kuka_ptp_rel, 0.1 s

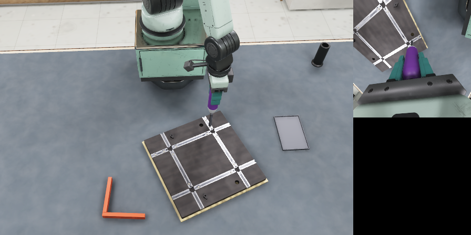R joints -21 23 8 135 -9 23 -56, 293 128 194, 0 0 -100, -100 -4 0, 34. Camera 1001 -31 1071, -58 3 -81, 5 100 0

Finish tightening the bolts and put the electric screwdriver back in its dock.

PTP_REL {A1 -0.20, A2 0.39, A3 -0.14, A4 -0.01, A5 -0.13, A6 -0.39, A7 0.19}
GRIP(24.5)
